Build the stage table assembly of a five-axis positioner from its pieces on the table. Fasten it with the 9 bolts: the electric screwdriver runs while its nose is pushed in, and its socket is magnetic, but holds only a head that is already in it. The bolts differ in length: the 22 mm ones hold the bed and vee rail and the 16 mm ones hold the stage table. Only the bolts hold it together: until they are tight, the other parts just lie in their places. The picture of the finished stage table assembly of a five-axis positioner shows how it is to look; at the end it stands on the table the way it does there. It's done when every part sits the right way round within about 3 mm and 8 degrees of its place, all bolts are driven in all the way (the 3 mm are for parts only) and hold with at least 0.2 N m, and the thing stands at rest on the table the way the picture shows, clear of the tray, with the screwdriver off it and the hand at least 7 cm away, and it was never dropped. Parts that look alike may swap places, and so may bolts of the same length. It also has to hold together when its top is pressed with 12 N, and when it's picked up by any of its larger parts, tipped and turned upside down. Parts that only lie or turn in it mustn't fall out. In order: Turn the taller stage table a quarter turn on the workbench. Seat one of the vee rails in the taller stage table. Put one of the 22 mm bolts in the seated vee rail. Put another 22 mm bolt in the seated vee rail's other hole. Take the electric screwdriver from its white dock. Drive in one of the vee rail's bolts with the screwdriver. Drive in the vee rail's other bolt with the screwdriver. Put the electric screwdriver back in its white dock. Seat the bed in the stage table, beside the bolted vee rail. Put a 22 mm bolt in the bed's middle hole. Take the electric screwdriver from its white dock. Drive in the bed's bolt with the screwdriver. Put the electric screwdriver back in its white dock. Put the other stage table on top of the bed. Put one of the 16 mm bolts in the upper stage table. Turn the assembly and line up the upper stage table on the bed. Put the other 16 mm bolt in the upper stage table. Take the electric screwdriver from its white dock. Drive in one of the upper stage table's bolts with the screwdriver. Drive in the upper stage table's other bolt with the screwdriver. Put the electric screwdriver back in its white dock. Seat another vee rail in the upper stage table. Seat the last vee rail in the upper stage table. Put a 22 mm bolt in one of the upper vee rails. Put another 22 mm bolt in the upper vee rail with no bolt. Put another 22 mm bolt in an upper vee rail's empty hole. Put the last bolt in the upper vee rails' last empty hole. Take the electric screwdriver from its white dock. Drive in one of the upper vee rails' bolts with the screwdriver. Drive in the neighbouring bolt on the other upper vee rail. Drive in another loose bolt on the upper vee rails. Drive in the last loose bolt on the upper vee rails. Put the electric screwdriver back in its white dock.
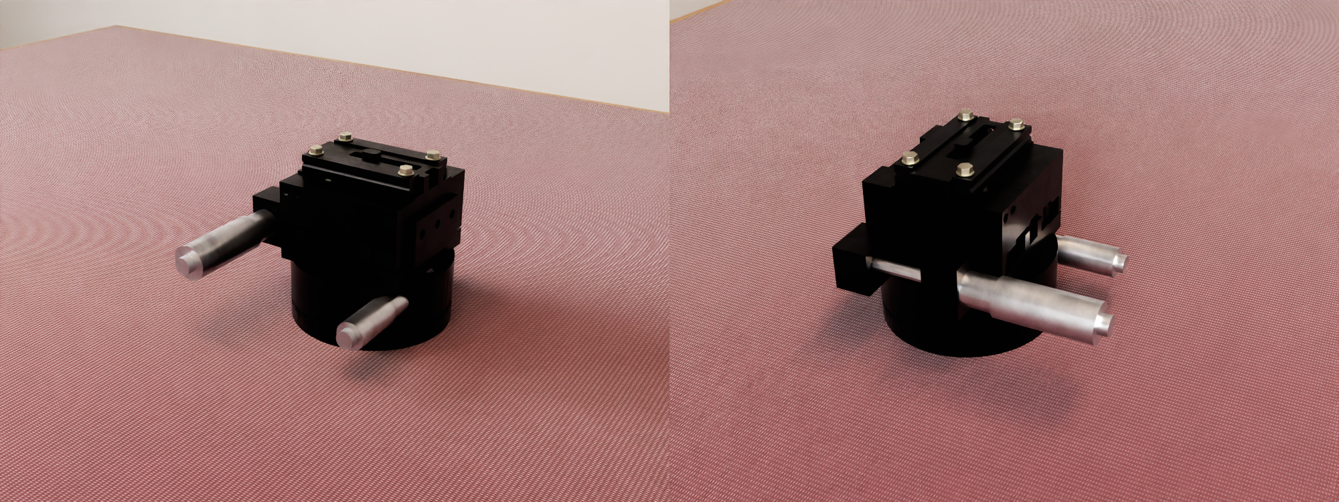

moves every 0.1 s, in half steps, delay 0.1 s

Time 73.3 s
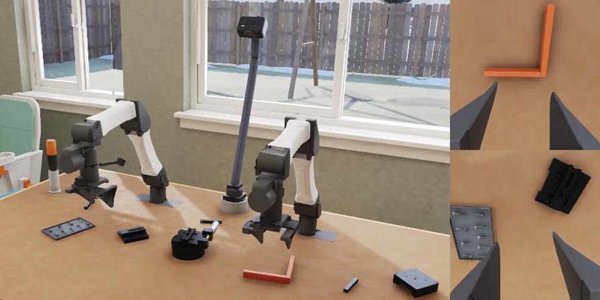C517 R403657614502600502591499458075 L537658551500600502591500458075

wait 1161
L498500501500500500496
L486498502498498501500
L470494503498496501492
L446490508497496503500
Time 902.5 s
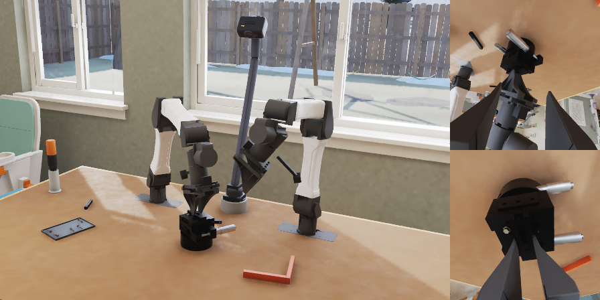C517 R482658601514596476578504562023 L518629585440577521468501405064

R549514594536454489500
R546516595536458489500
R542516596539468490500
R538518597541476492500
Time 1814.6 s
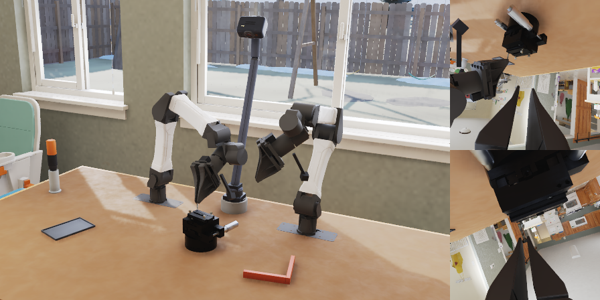C517 R481648607449541425577484438008 L525625596419559500500500400017

R502508499
R500508500
R499508502
R499510502
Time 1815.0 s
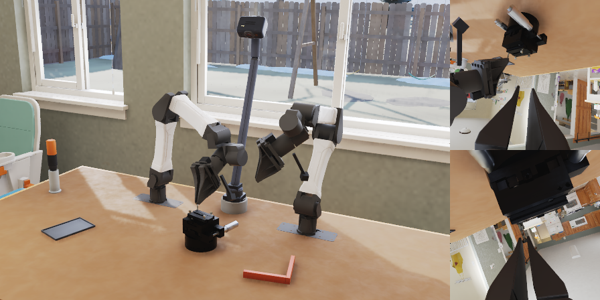C517 R481649607449541425577484438008 L525625596419559500500500400017

R500510500
R500508500
hold
hold
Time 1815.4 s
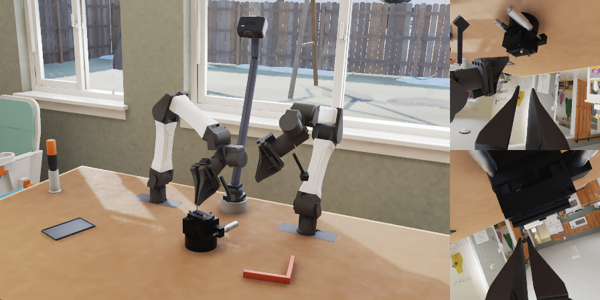C517 R481651607449541425577484438008 L525625596419559500500500400017

hold
hold
hold
hold
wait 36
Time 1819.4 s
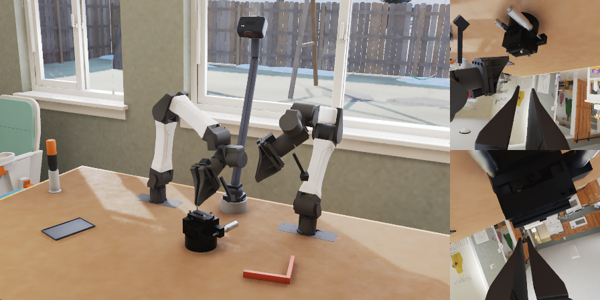C517 R481651607449541425577484438008 L525625596419559500500500400017

hold
hold
hold
hold
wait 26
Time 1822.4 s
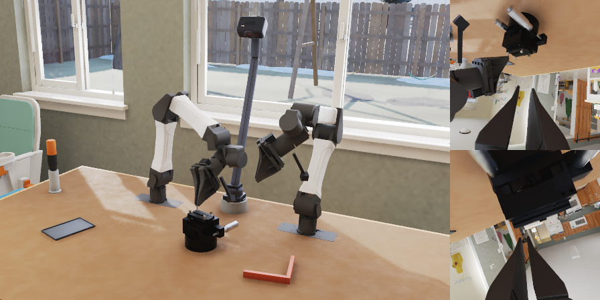C517 R481651607449541425577484438008 L525625596419559500500500400017

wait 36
R500506500
R498508499
R498510499499502502500
R498510499
R495512497501502502500
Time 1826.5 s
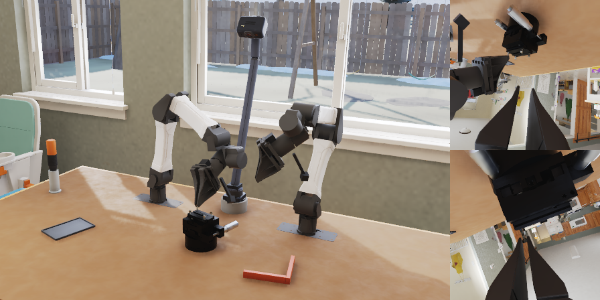C517 R481652607448541425577484438008 L525625596419559500500500400017

R498512499
hold
R498506499501500502515
R498506499501500502504
